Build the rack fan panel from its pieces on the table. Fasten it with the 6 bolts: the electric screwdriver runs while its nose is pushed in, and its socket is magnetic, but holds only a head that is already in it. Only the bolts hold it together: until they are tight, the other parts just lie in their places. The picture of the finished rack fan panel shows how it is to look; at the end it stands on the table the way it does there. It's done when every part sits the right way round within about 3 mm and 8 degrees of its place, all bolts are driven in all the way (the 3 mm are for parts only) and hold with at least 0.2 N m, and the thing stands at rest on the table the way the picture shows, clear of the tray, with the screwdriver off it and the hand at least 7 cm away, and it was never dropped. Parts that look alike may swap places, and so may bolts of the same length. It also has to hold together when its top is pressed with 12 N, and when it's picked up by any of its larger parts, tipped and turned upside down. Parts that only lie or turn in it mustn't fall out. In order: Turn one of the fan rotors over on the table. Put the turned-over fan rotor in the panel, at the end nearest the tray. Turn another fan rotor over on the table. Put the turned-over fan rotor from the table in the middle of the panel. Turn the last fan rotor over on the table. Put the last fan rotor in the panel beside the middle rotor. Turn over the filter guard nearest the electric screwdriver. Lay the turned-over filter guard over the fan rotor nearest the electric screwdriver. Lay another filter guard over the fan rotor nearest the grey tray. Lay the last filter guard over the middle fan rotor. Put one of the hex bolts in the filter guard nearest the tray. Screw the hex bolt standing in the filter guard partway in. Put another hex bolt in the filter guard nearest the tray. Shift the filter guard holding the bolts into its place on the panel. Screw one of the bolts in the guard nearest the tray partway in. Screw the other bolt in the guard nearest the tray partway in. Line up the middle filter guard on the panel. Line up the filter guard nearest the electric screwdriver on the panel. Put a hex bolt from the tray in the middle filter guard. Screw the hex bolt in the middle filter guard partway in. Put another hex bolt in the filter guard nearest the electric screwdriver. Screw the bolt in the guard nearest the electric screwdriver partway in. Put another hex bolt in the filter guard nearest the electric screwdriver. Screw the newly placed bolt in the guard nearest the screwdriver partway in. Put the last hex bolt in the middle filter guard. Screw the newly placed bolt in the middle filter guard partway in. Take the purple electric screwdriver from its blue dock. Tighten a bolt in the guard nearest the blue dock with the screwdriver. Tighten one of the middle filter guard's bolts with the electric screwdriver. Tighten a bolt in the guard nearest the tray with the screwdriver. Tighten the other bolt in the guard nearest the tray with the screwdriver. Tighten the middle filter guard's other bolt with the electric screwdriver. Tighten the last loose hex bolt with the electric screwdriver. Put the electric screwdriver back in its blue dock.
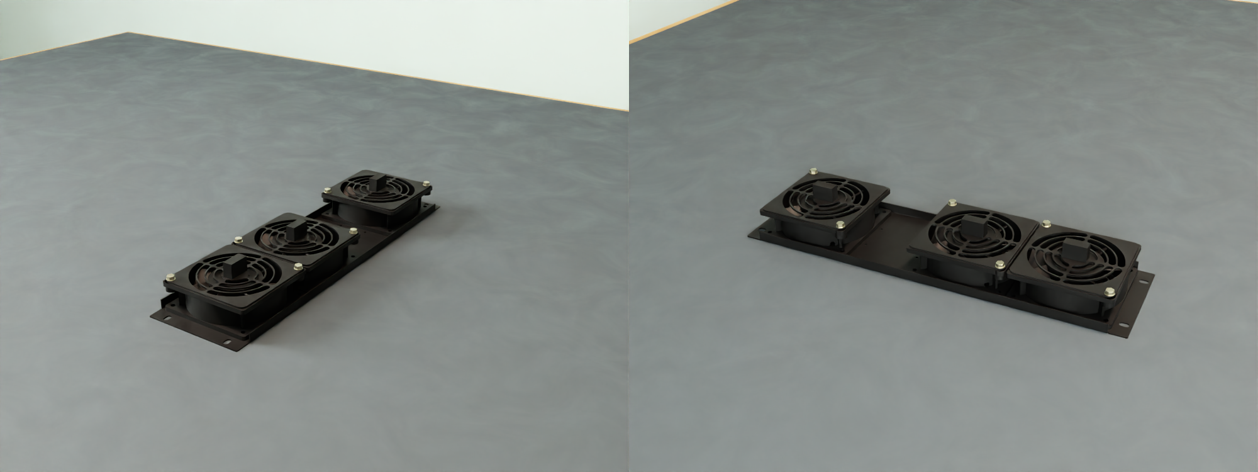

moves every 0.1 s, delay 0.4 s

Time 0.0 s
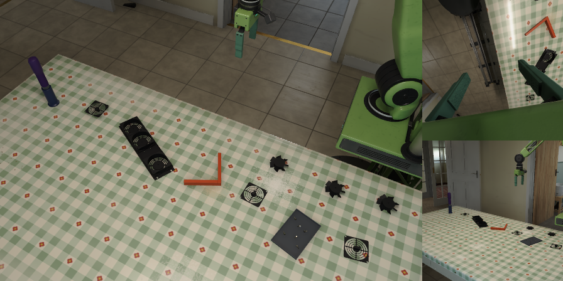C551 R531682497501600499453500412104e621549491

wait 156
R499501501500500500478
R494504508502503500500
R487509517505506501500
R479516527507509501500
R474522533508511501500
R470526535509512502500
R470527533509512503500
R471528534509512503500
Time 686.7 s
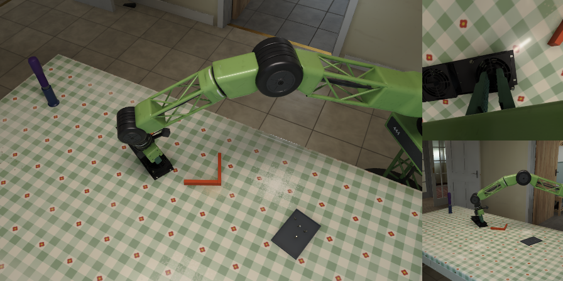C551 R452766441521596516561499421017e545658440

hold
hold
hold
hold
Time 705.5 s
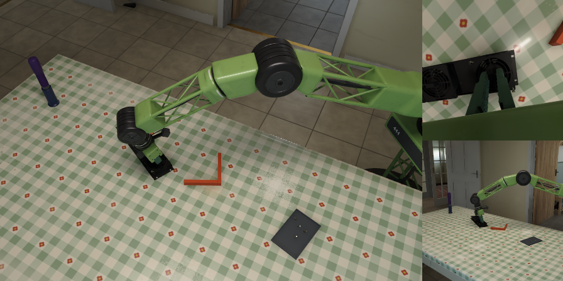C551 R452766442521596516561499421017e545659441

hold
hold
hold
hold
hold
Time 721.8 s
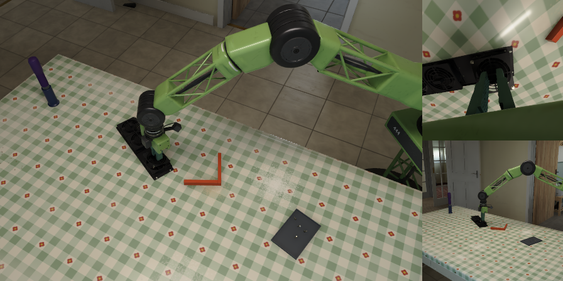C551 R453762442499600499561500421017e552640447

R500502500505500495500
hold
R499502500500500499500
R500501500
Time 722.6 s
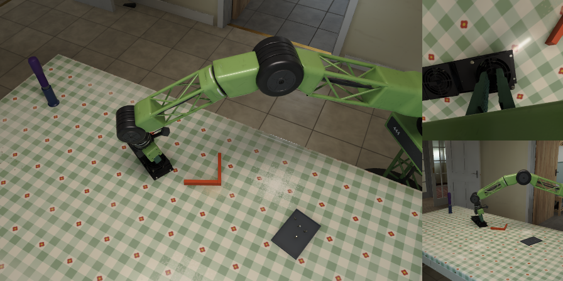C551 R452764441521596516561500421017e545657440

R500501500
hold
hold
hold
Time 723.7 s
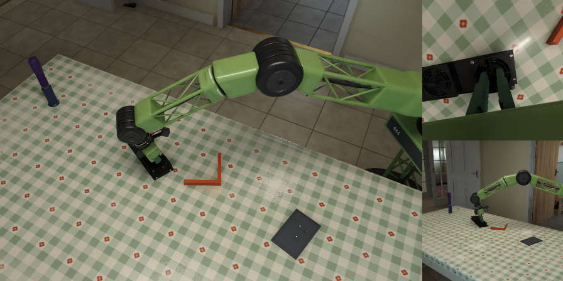C551 R452765441521597515561499421017e545658440

hold
hold
hold
hold
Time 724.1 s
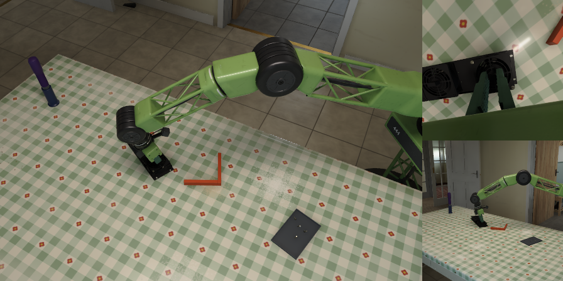C551 R452765441521597515561499421017e545658440

hold
hold
hold
hold
hold
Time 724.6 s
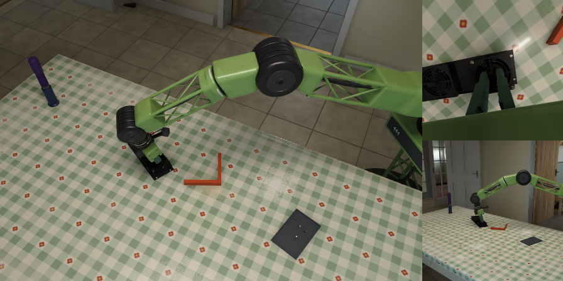C551 R452765441521597515561499421017e545658440

hold
hold
hold
hold
hold
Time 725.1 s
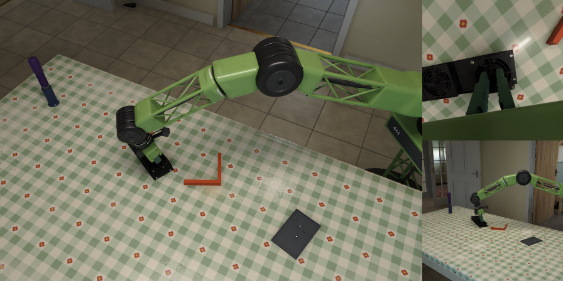C551 R452765441521597515561499421017e545658440

hold
hold
hold
hold
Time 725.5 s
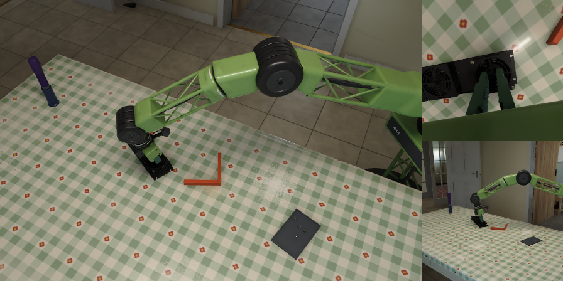C551 R452765441521597515561499421017e545658440

hold
hold
hold
hold
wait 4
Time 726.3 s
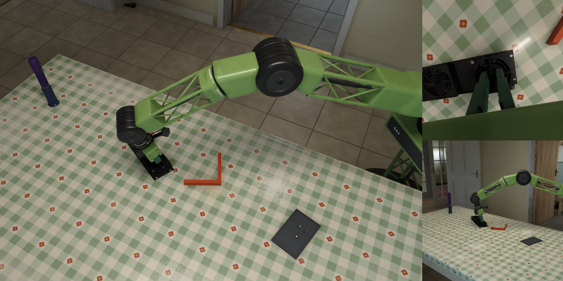C551 R452765441521597515561499421017e545658440

hold
hold
hold
hold
hold
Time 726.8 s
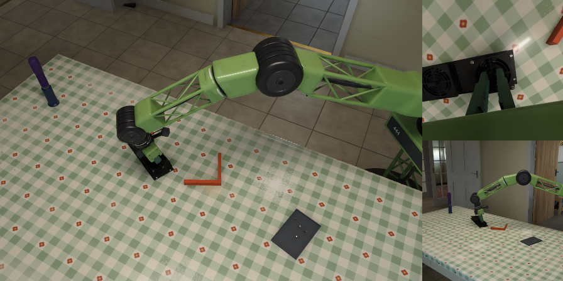C551 R452765441521597515561499421017e545658440

hold
hold
hold
hold
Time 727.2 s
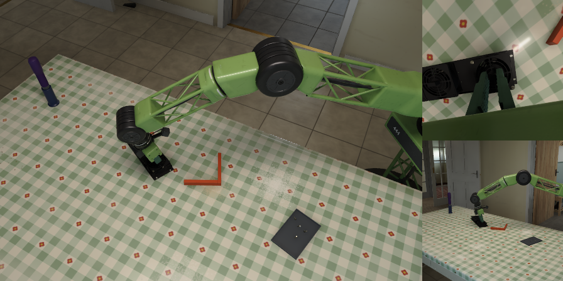C551 R452765441521597515561499421017e545658440

hold
hold
hold
hold
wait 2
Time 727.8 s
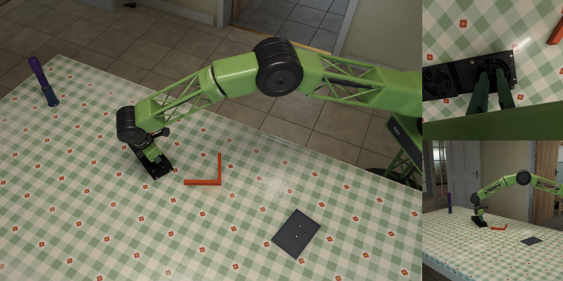C551 R452765441521597515561499421017e545658440

hold
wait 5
R501500500500502500500
R501500500500503500500
R500500500
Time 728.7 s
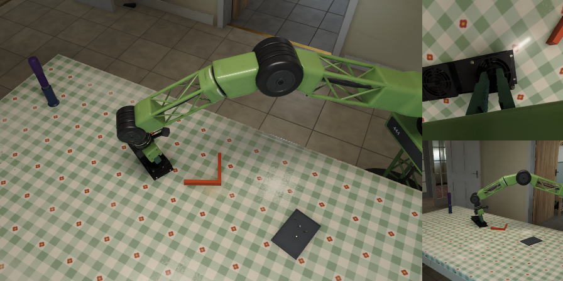C551 R452765441521597515561499421017e545658440

hold
hold
hold
hold
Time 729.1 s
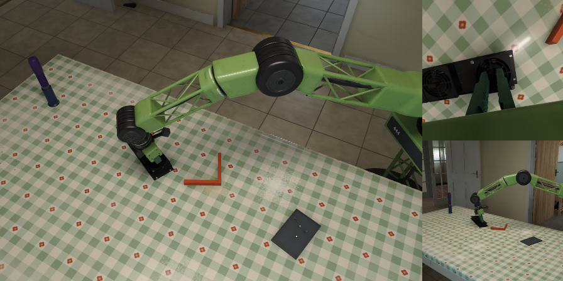C551 R452765441522597515559499419017e545658441

hold
hold
hold
hold
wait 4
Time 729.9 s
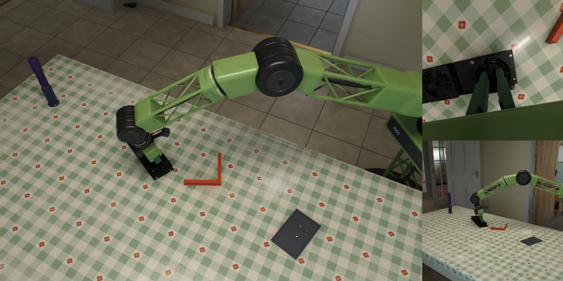C551 R452765441522597515559499419017e545658441

hold
hold
hold
hold
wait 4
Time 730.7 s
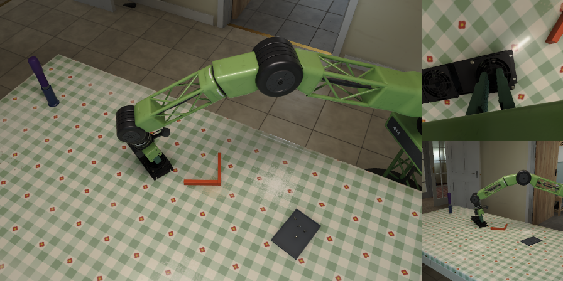C551 R452765441522597515559499419017e545658441

hold
hold
hold
hold
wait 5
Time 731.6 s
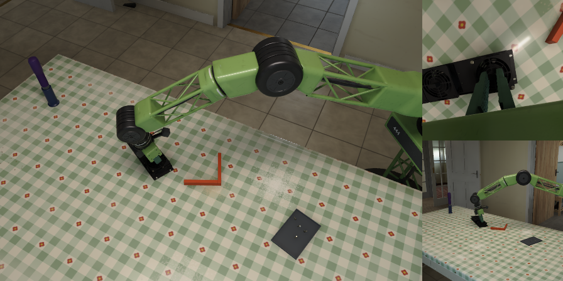C551 R452765441522597515559499419017e545658441

hold
hold
hold
hold
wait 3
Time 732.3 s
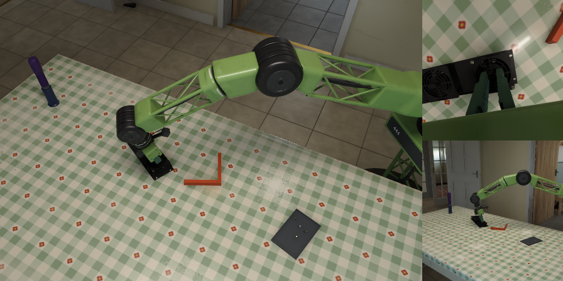C551 R452765441522597515559499419017e545658441

hold
hold
hold
hold
hold
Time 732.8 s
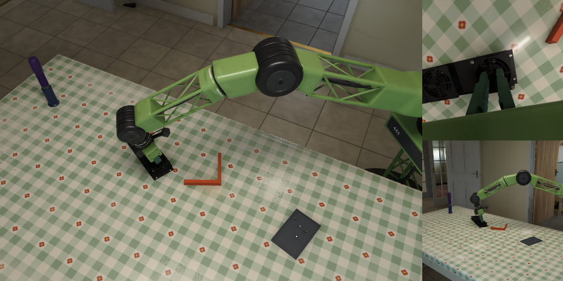C551 R452765441522597515559499419017e545658441

hold
hold
hold
hold
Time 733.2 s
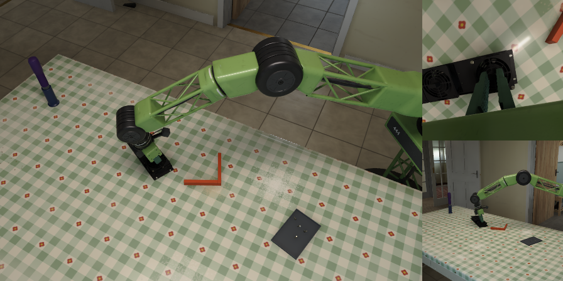C551 R452765441522597515559499419017e545658441

hold
hold
hold
hold
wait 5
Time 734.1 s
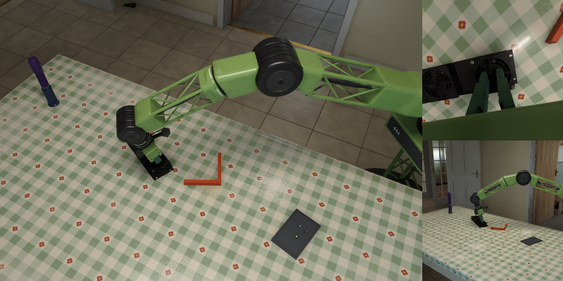C551 R452765441522597515559499419017e545658441

hold
R499500500
hold
hold
hold
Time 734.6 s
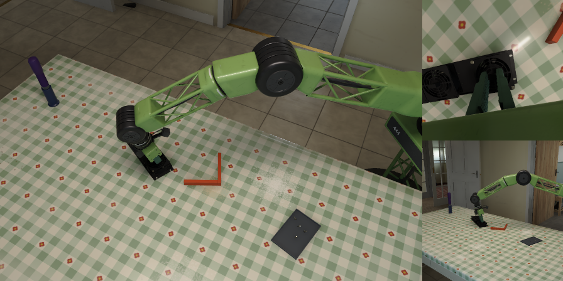C551 R452765441522597515559499419017e545658441

hold
hold
hold
hold
